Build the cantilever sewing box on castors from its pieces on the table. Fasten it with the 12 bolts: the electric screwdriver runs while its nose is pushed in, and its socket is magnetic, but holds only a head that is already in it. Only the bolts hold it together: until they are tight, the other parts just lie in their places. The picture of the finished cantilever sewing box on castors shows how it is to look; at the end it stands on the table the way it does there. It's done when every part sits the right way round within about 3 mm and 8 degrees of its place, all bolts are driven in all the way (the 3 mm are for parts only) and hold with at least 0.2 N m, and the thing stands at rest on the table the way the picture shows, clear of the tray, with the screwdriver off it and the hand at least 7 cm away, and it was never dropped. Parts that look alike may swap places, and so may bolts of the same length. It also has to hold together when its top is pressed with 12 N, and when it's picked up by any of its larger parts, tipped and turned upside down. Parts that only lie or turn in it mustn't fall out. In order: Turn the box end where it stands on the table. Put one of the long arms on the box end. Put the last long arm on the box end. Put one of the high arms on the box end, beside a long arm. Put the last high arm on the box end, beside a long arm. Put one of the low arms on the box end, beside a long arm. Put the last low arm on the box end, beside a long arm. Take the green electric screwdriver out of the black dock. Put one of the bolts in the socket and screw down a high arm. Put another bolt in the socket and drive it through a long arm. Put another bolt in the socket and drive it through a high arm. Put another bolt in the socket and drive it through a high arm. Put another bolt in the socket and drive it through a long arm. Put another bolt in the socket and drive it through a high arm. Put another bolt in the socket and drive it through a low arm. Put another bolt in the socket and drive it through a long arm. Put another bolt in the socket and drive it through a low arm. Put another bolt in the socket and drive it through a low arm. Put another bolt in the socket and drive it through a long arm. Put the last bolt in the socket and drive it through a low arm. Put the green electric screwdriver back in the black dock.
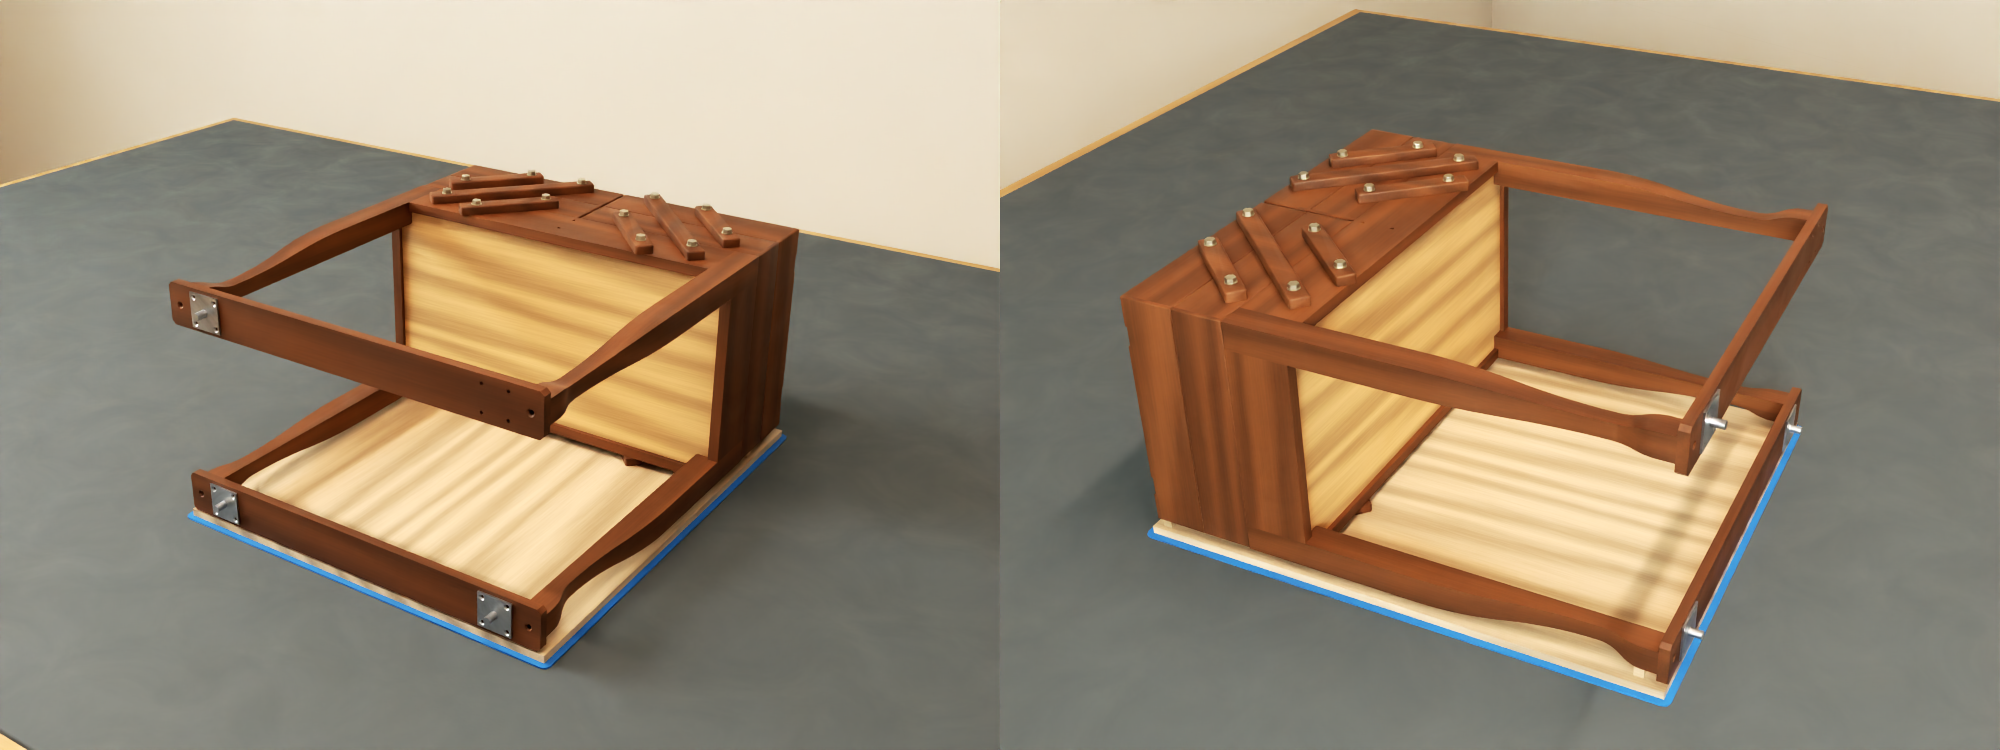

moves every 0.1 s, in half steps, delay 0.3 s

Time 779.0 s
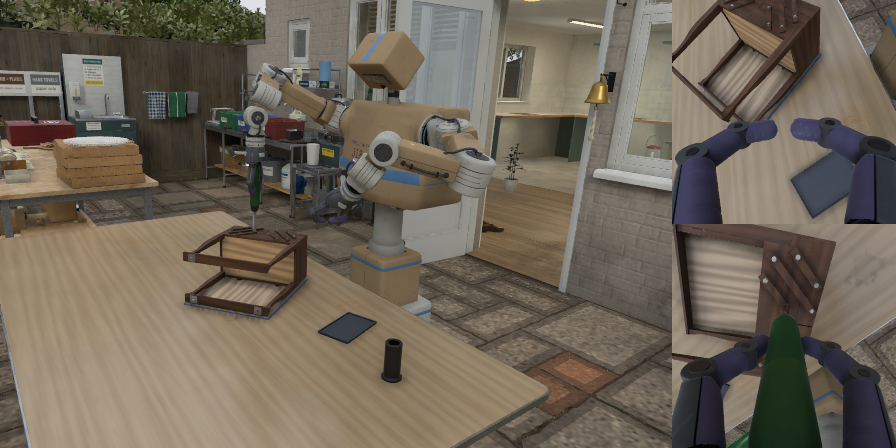C515 R438585646499600499516502599023t500481645i500520646e443499700 L496588579459570558589518542010t500514630i500487630e578544538

hold
hold
R501518506
R501514506
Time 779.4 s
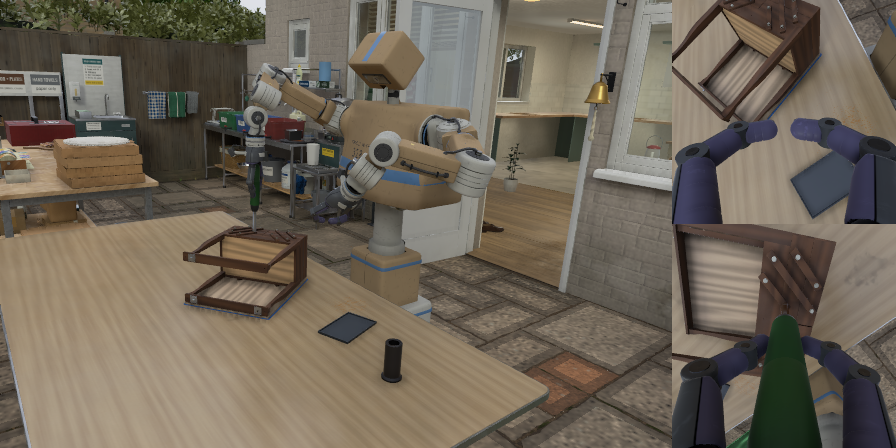C515 R438585646499600499516502599023t500481645i500520646e443499700 L496588579459570558589518542010t500514630i500487630e578544538

R501510506
R501508506
R501504506
R502502504
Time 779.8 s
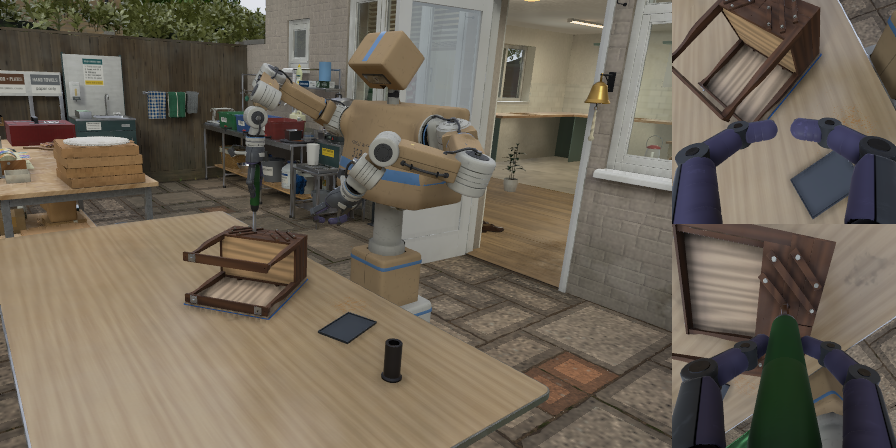C515 R438585646499600499516502599023t500480645i500520646e443499700 L496588579459570558589518542010t500514630i500487630e578544538

R502498504
R501496506
R501490506
R499480504501500498500e515480495
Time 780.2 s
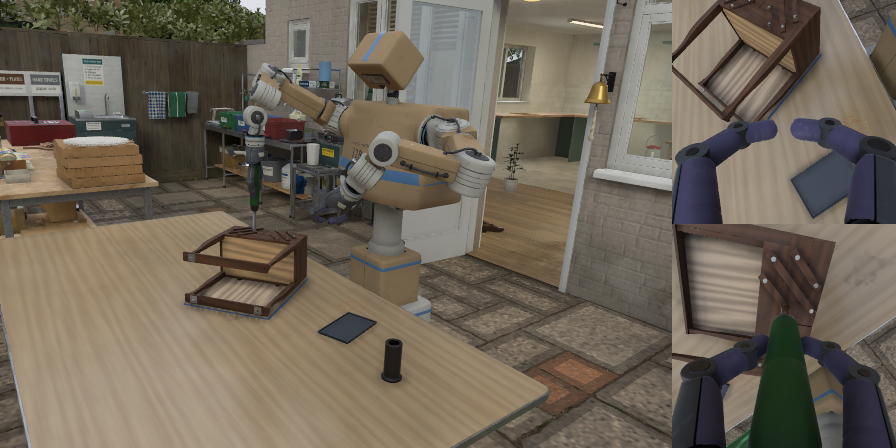C515 R438584646499600499516501599023t500480645i500520646e443499700 L496588579459570558589518542010t500514630i500487630e579544538

R498464506t500527487
R496446507
R486450517
R469468532501500498500
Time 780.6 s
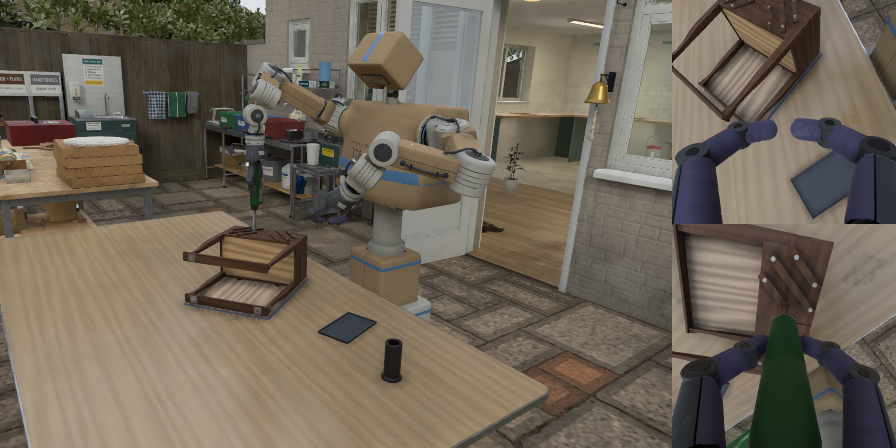C515 R438582647500600499516501599023t500480645i500520646e445495701 L495588579459570558589518542010t500514630i500487630e579544538

R463486538
R469496532
R484496521
R495496511
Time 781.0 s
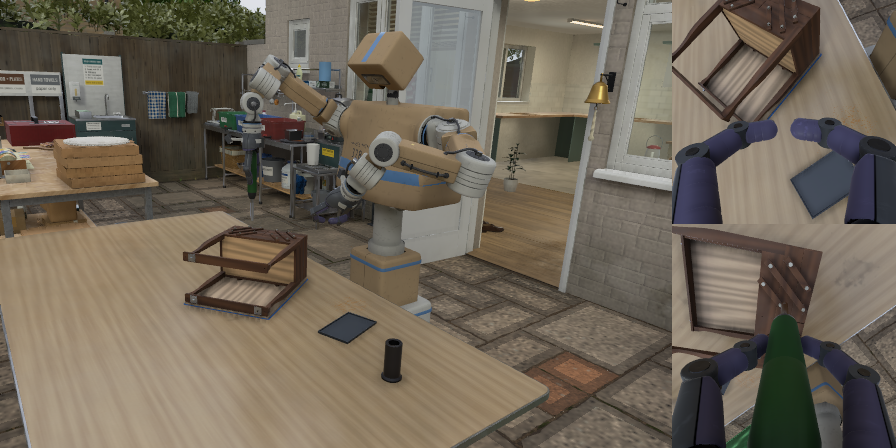C515 R434574651500600500516500599023t500480645i500520646e446492705 L496588579459570558589518542010t500514630i500487630e579544538

hold
hold
hold
hold
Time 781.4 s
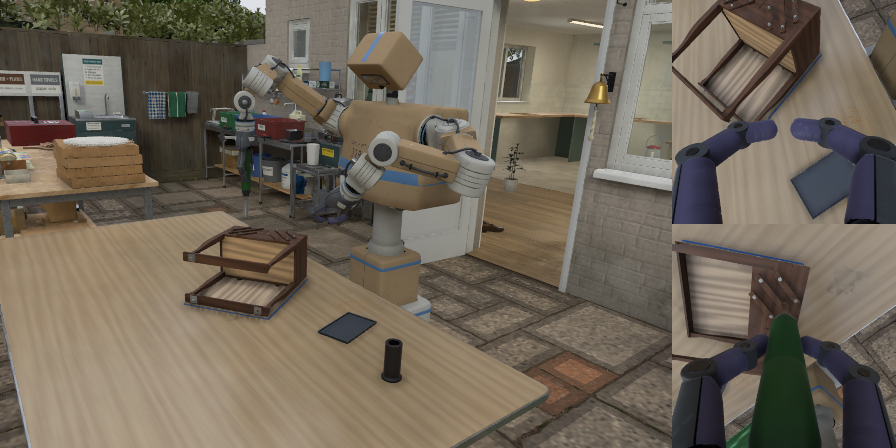C515 R430574654501600500516500599023t500480645i500520646e445492707 L496588579459570558589518542010t500514630i500487630e579544538

B500501502
B500509511
B501521526
B501533543
